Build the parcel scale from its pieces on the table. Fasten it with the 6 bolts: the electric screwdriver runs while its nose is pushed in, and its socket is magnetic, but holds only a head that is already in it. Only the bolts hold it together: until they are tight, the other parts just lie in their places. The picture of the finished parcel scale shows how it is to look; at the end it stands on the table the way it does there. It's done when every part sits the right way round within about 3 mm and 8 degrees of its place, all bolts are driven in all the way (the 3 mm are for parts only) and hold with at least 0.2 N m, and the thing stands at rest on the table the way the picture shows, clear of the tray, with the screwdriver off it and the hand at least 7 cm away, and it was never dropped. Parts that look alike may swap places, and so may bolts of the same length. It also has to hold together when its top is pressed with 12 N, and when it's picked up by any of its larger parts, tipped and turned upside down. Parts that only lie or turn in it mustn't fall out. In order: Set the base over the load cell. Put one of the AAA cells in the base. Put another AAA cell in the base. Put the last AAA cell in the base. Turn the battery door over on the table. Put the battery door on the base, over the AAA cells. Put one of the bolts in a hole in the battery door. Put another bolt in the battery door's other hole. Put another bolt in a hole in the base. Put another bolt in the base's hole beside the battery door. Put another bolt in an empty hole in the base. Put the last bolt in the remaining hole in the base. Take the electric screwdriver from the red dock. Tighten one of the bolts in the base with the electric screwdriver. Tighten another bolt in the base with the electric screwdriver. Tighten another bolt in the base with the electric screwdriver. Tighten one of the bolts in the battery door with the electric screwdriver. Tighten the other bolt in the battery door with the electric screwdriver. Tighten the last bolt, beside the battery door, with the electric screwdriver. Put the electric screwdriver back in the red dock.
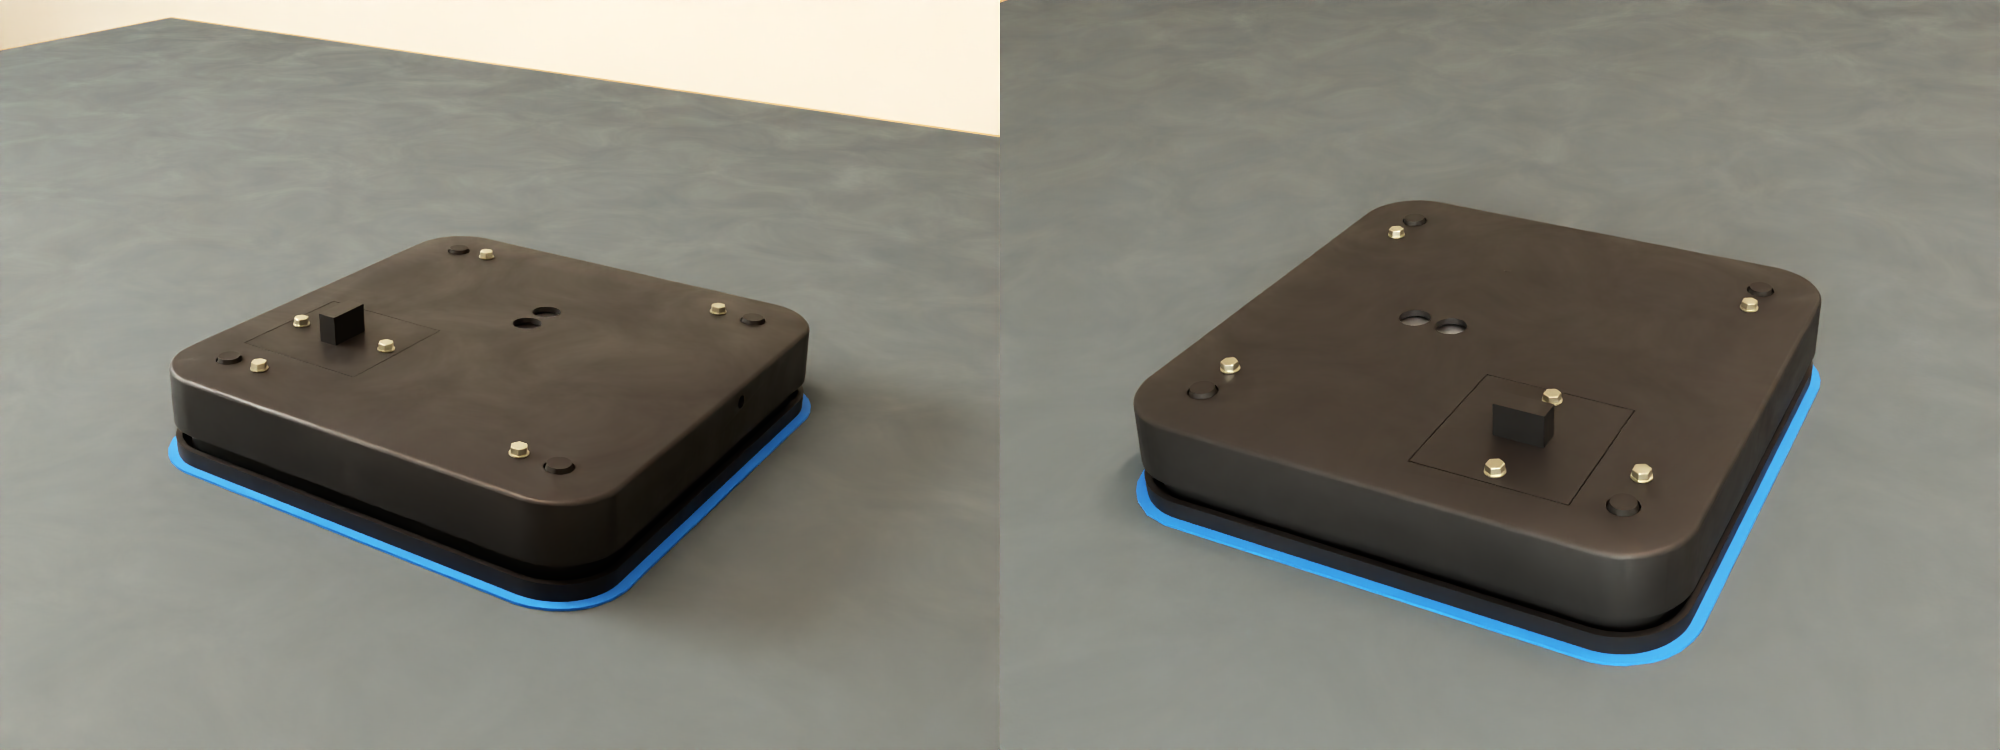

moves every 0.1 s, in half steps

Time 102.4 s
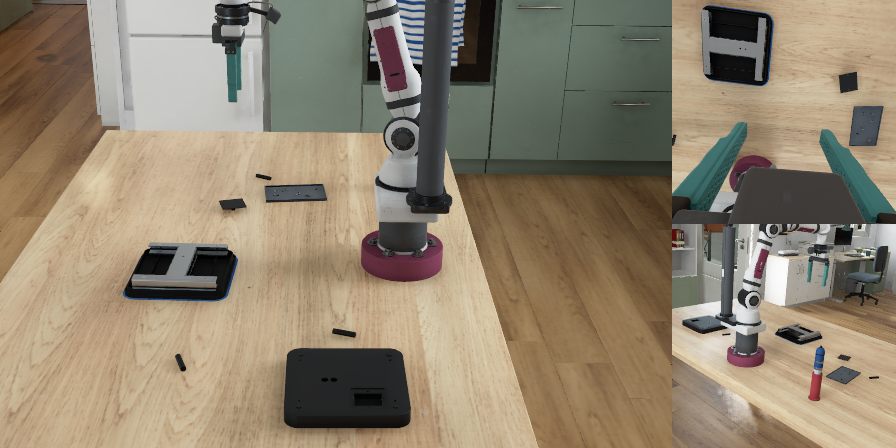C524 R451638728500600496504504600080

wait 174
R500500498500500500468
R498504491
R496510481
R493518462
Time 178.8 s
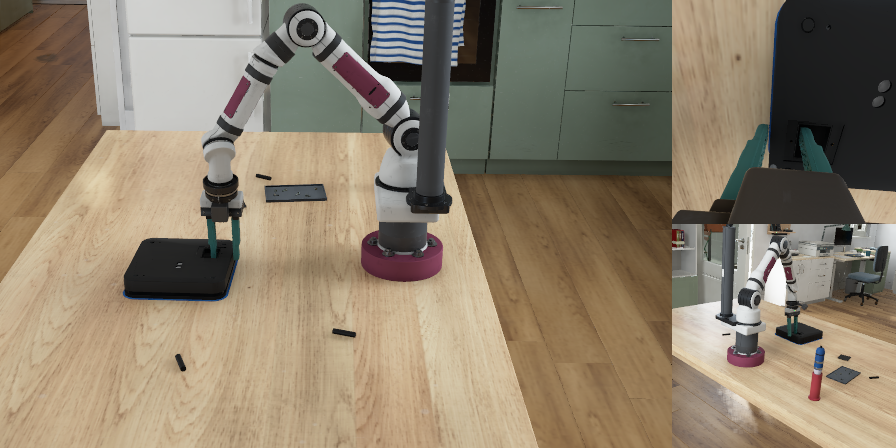C524 R448715694503599513400502508041

hold
hold
R500494500
R500488500
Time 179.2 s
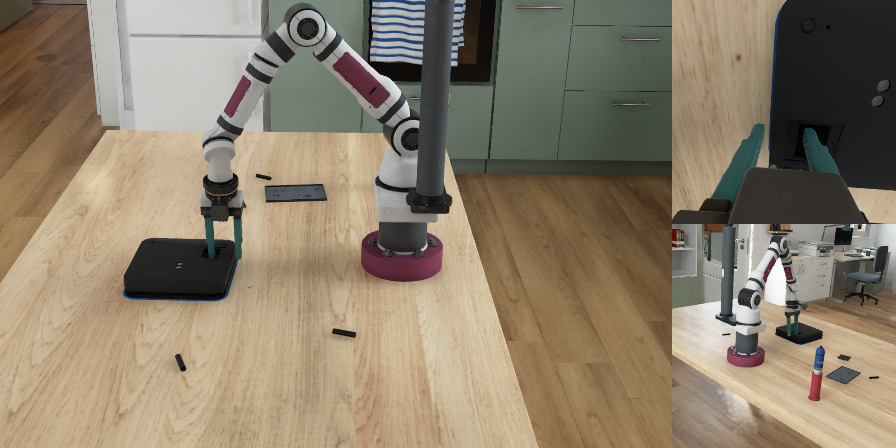C524 R448714694503599513400502508043

R500478500
R500468498500500500517
R500464488500504500500
R497466473498510502500
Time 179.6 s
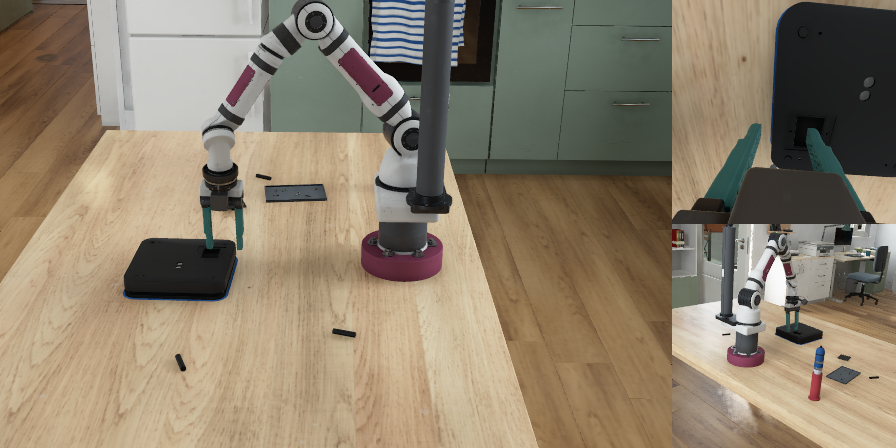C524 R448708692503599513400501510057

R493474452497518504500
R494484431495526505500
R491494413494534507500
R490502400492538509500
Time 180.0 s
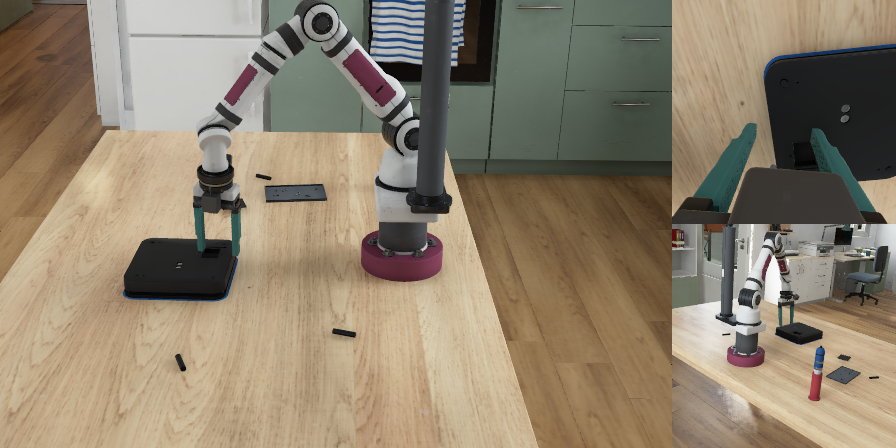C524 R446705678501599510404498529060

R489506394490540508500
R489504392490542508500
R489504392490542508500
R489506392488540508500
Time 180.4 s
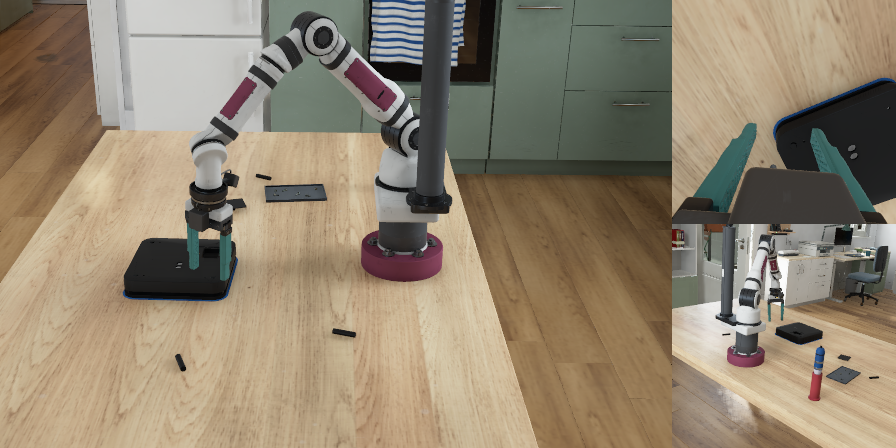C524 R444706656497600505417495556060

R488506389488540508500
R488508389488542508500
R488510389487542505500
R487510391487540505500
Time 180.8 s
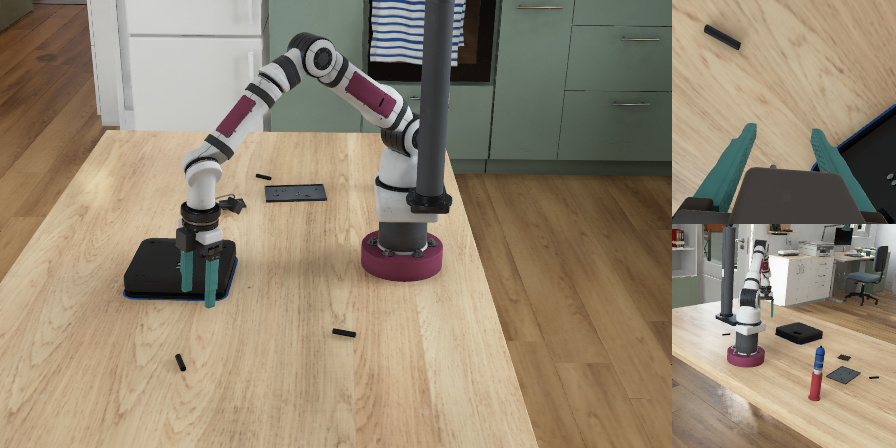C524 R441707634494600500437496578060

R487514391487540505500
R487518391487540505500
R489518402487536505500
R490516416487532505500
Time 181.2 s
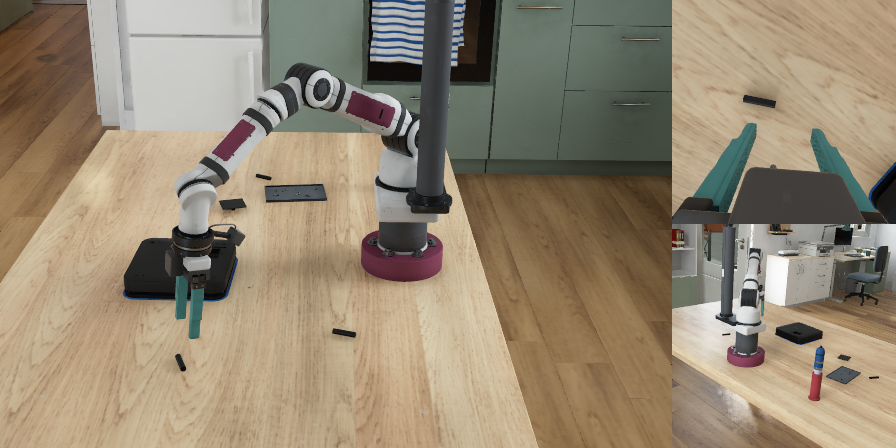C524 R439710614490599495460501592060

R494512440489524504500
R496510460493514503500
R496506479496506501500
hold
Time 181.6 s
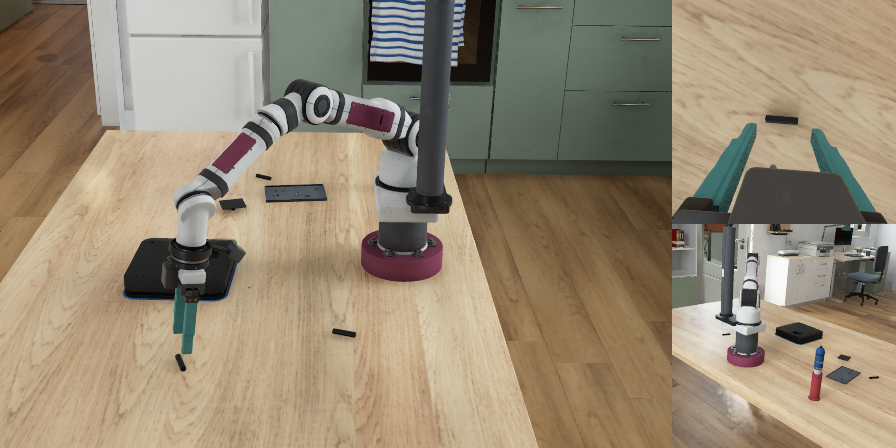C524 R439712606489599493469504595060

hold
hold
hold
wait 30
R500502500
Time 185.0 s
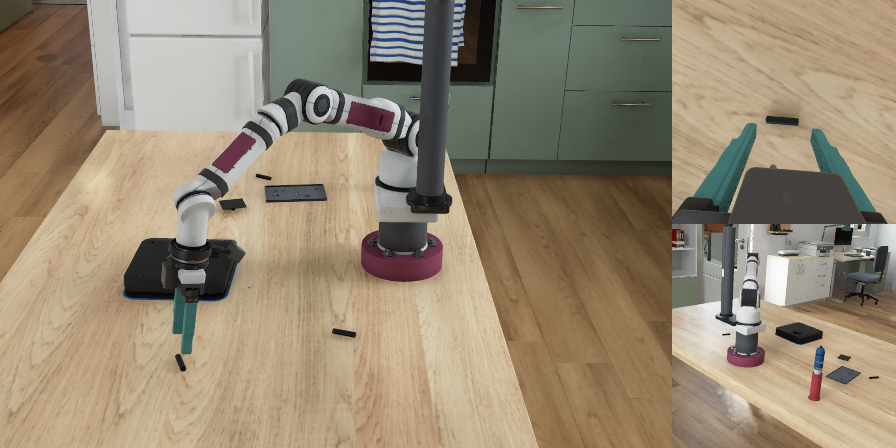C524 R439712606489599492469504595060

R500508498
R498516498
R498526498500498500500
R498530498
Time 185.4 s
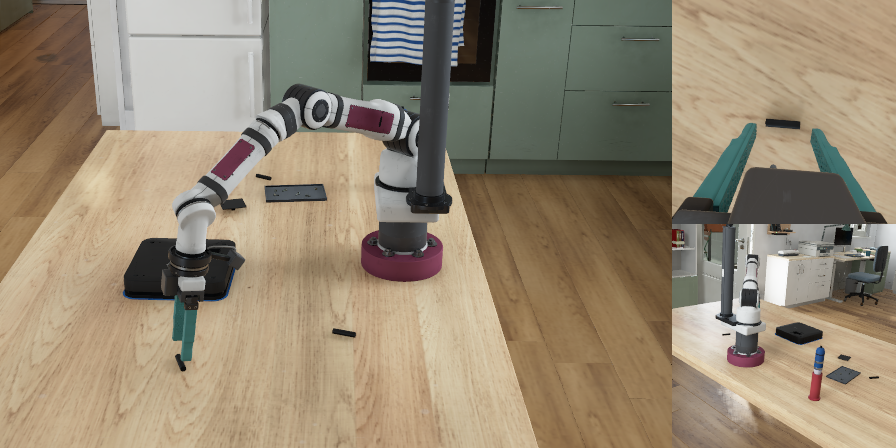C524 R438716606489599492468504595060

R497530495500498500500
R497524495
R498518500
R498508500
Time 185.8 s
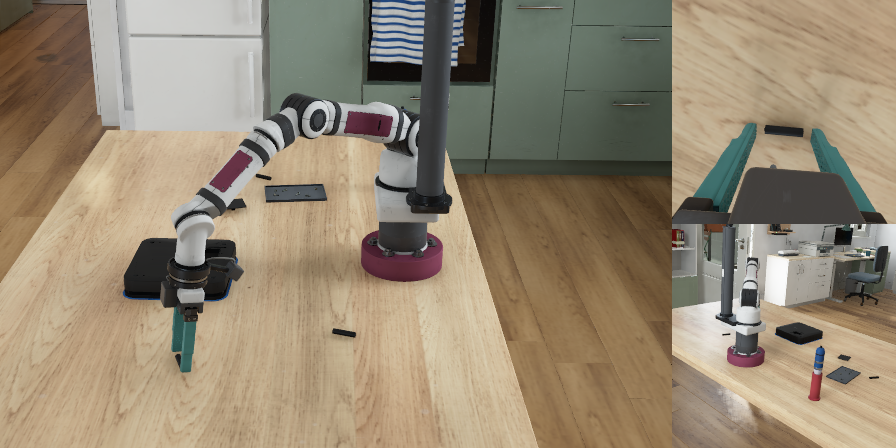C524 R438720606489599492468504595060

hold
hold
R500500500500500500460
R500500500500500500460
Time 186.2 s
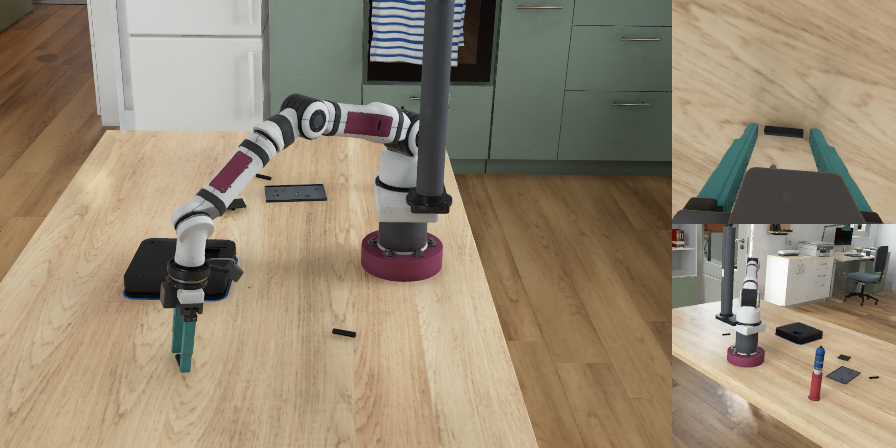C524 R438720606489599492468504595049

R500500500500500500460
R500500500500500500460
R500500500500500500490
R500500500500500500490
R500500500500500500490
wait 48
R500494500
R500486502
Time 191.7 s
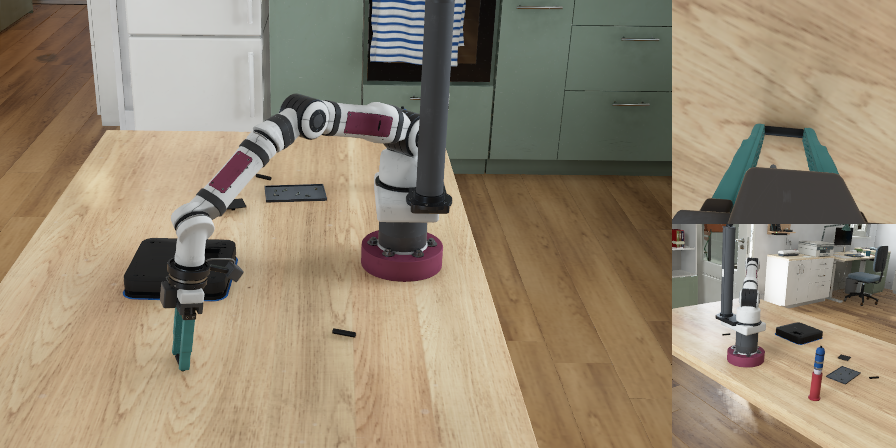C524 R438720606489599492468504595042

R501476504
R500468512500502498500
R498464530500504498500
R498464553501506496500
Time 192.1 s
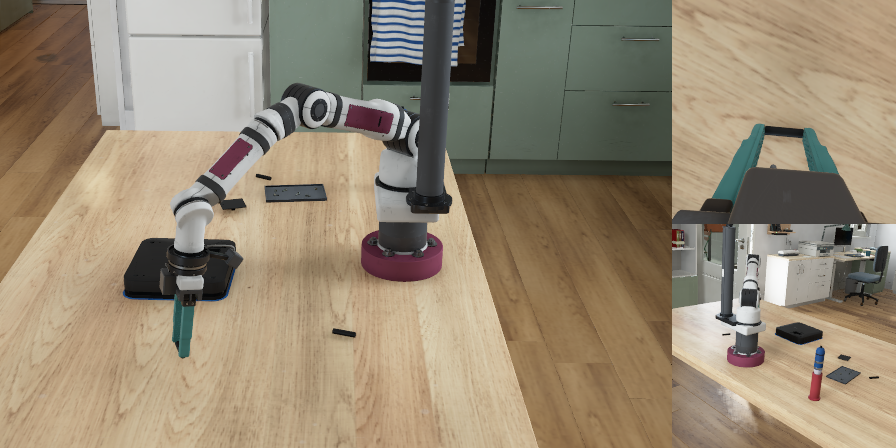C524 R438714608489599492469504595042

R501470576501508494500
R502474592502510492500
R502478600502512492500
R504478603502512492500
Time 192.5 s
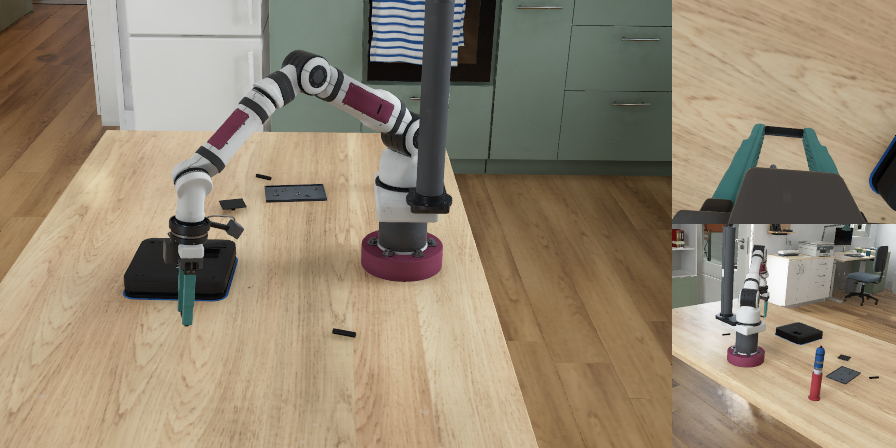C524 R437708626492599491476506597042

R505480605501512494500
R507480607499512494500
R507484607499512494500
R507488606502512492500
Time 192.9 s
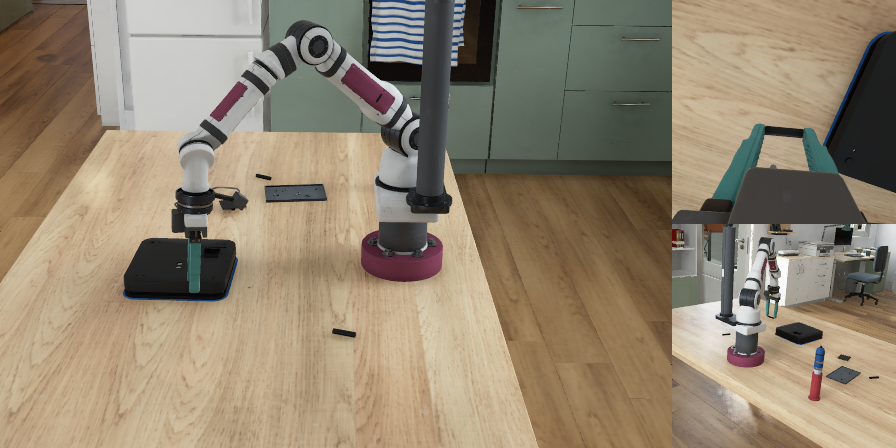C524 R438704648495599490484509598042

R507492606501512494500
R507496606499514494500
R507500606499514494500
R505504605499514496500
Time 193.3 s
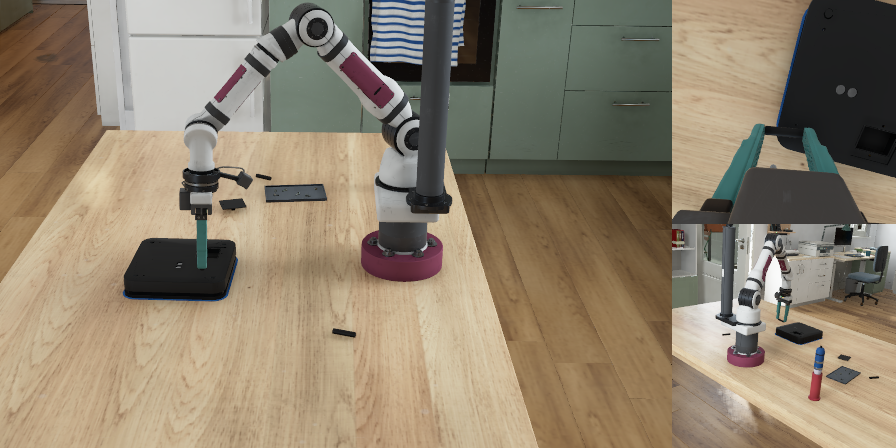C524 R440703669498599489494511599042

R501510604499514496500
R500514602501514496500
R500516592501512496500
R499518577500510498500
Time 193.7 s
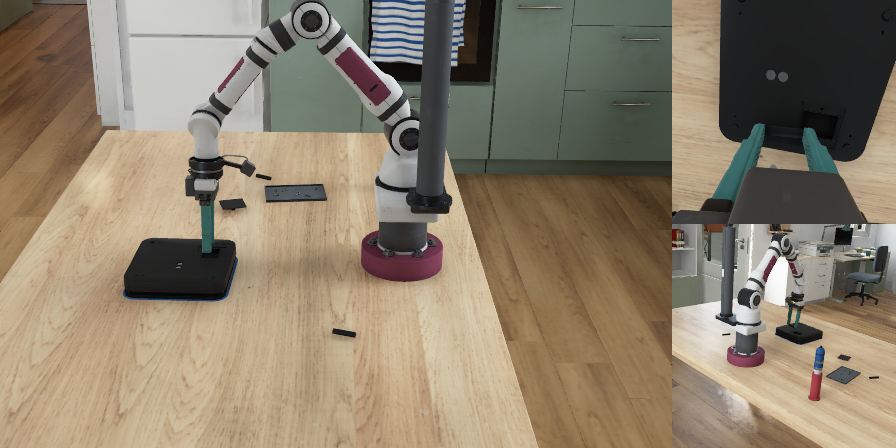C524 R440706690500599487503513599042

R498516553500508498500
R497510534
R497504516502502500500
hold
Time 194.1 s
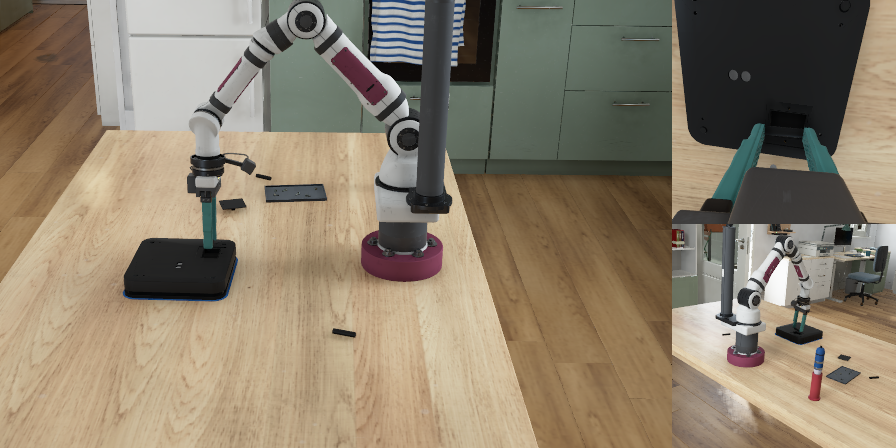C524 R439708698500599487507513599042

hold
hold
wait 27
R500502500
R500504500
